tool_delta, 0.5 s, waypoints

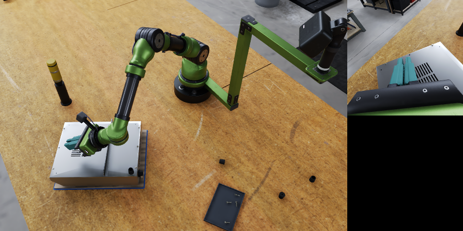R -356 870 630, -83 52 20, 23 0 97, 6. Camera 997, 0 75 66, 100 1 0

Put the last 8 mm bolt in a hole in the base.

R512513564499517499494
